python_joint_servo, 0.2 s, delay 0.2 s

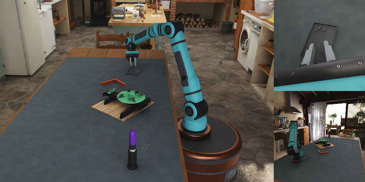R joints 48 23 94 23 106 28, 553 -418 53, -16 73 -66, 98 21 0, 26. Base. Camera 379 1782 846, 6 -90 -43, -100 -7 1
arm.servo_j([0.833, 0.397, 1.639, 0.400, 1.858, 0.481])
arm.gripper.move(0.026)
base.move(0.000, 0.000, 0.000)

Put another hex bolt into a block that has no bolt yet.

arm.servo_j([0.844, 0.426, 1.632, 0.390, 1.848, 0.464])
